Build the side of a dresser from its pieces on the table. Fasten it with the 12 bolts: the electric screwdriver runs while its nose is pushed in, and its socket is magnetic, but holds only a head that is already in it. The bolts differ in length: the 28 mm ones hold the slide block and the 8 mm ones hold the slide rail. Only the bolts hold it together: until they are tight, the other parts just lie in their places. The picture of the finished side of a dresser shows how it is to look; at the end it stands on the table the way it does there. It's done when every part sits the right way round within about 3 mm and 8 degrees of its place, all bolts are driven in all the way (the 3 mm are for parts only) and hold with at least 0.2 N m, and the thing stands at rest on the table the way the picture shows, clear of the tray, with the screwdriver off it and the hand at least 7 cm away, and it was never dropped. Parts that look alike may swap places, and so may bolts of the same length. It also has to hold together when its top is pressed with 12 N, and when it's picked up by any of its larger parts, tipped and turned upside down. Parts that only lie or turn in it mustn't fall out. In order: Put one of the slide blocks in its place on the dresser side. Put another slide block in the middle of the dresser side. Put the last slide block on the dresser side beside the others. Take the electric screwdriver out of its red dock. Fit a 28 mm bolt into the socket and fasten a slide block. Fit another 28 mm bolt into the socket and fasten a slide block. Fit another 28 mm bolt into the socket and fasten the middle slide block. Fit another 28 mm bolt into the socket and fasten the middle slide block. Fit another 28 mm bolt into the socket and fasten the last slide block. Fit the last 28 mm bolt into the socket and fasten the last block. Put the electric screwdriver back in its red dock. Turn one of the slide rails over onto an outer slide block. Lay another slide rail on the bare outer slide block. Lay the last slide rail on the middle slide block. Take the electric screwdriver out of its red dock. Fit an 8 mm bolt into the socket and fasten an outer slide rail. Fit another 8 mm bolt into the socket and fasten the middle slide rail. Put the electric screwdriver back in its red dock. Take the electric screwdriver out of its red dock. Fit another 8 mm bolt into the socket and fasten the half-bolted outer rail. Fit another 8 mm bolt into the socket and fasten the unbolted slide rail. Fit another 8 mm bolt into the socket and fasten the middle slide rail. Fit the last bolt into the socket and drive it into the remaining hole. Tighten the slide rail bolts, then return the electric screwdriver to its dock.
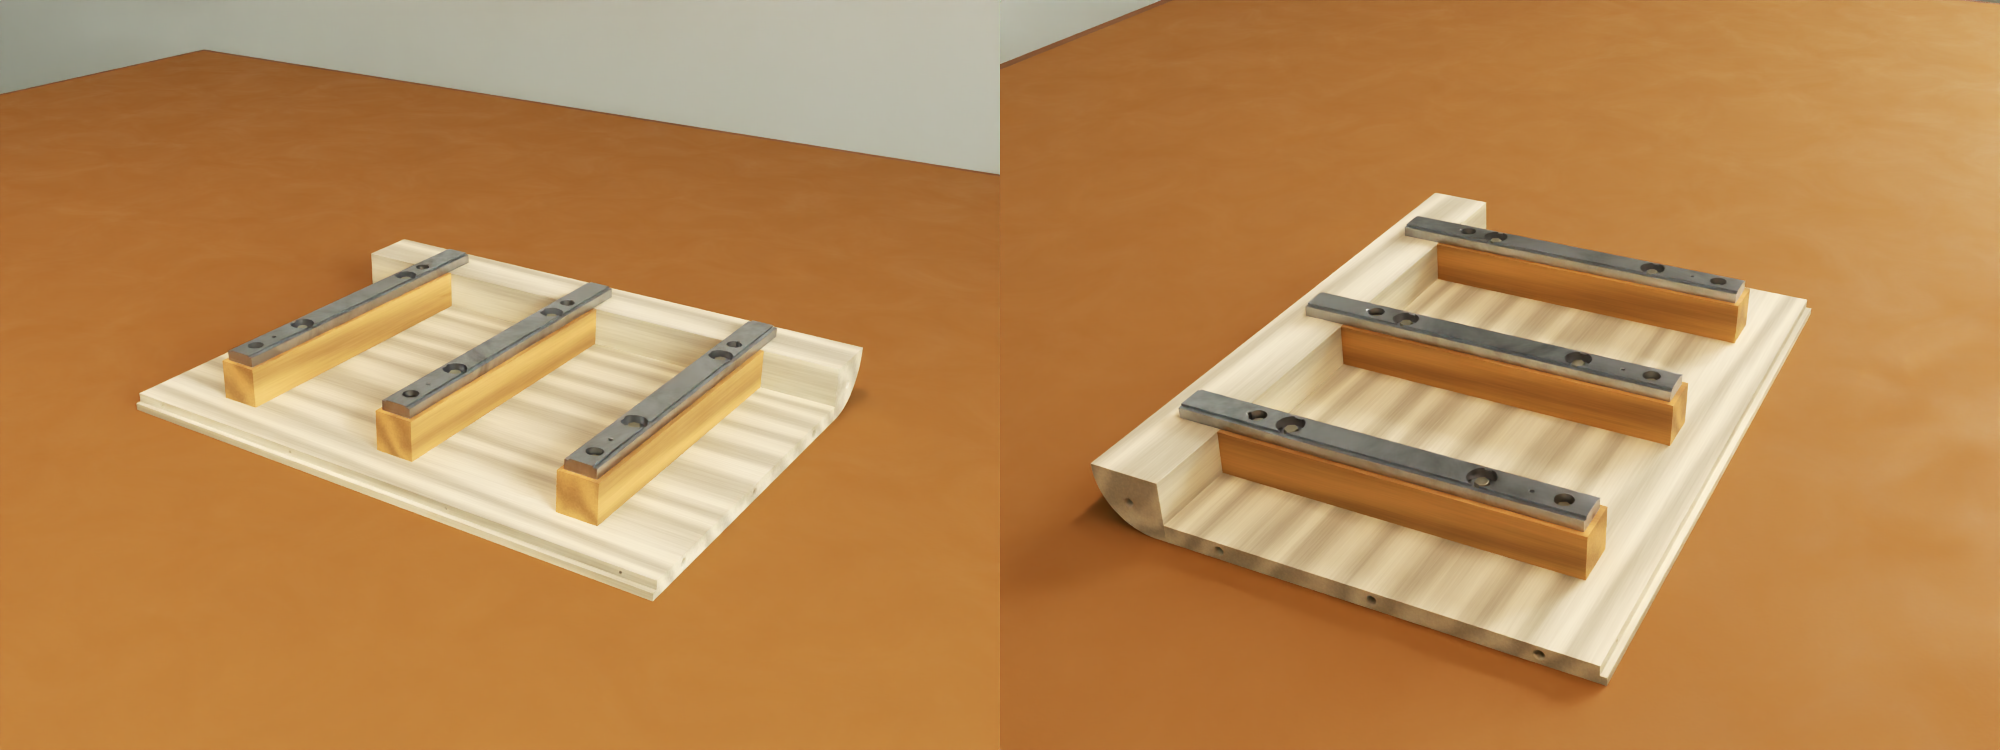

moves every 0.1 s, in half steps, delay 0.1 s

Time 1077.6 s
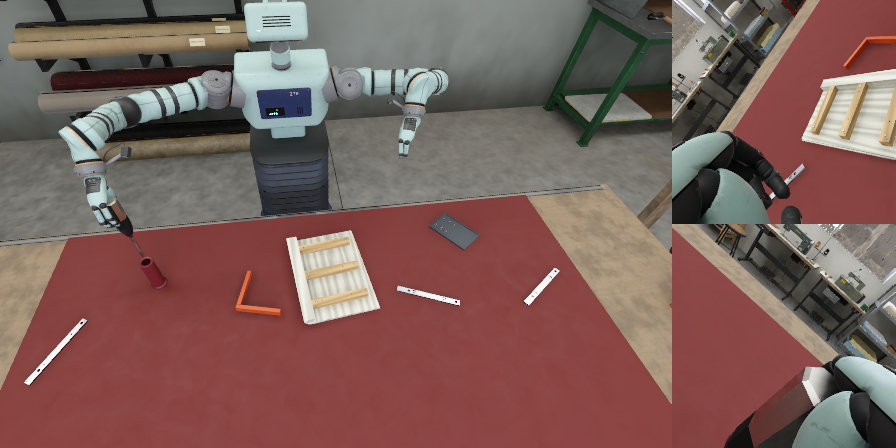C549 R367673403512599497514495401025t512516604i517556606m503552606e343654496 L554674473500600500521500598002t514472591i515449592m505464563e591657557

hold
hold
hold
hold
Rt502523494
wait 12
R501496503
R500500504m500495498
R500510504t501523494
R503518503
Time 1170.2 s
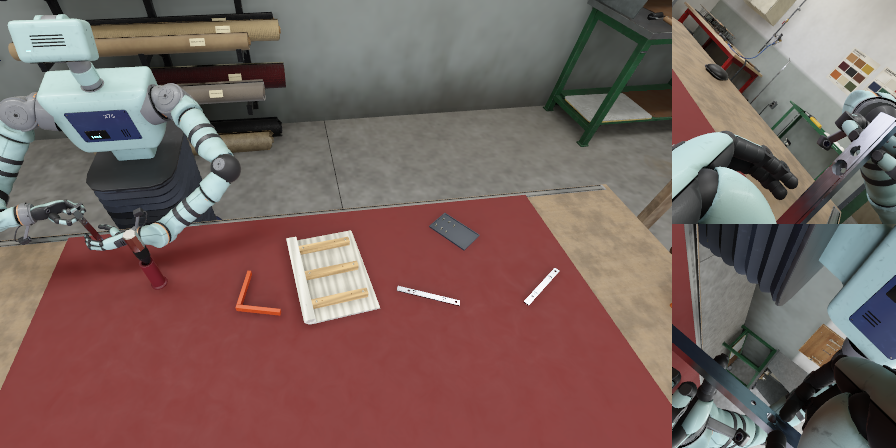C549 R317703431595521477524500597004t515528590i515551591m505538553e220715463 L318720431412501547547493588034t513484604i520438606m506437605e418685469

L497496503500502500500
hold
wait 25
Lt500497500i500504500m500503500
Li500502500m499501500
Rt500506499 Lt501490499i500505499m499504499
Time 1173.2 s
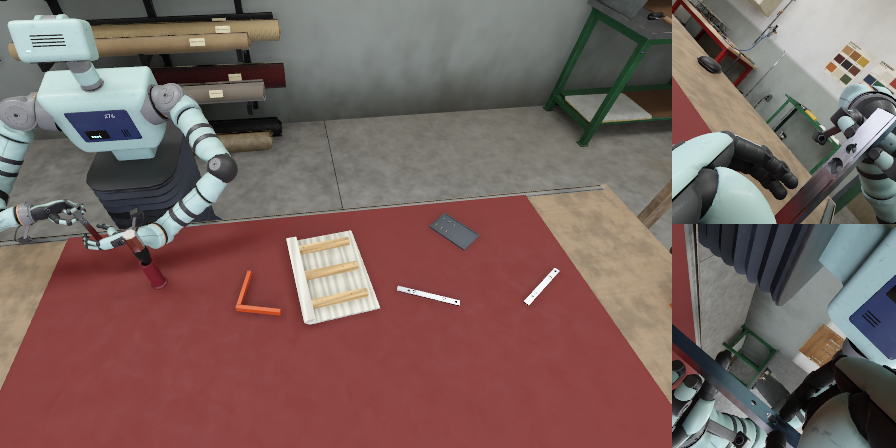C549 R317703431595521477524500597004t515528590i515551591m505538553e220715463 L317720431413501550550493587033t513483604i520439606m506438605e417684467

Lt501484496i499508498m499508498
Lt502481494i499510497m500510497
Rt500507498 Lt501485495i499508498m500508497
Li500507498m500506498
hold
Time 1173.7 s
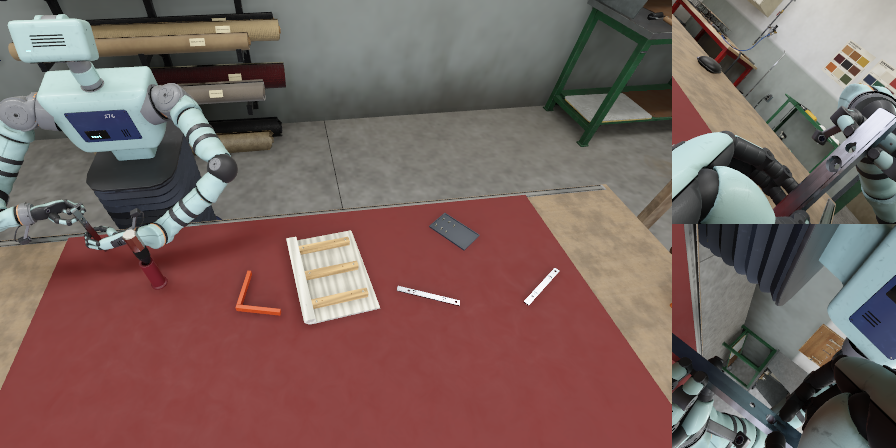C549 R317703431595521477524500597005t514527591i515551591m505538553e220715463 L317720431413501550550493587012t513471602i519446604m505445603e417684467

Lt501488496i499508498m500506499
Lt501487496
Lm500506498
Lt501486495i499509498m500507498
hold
Lt502485495
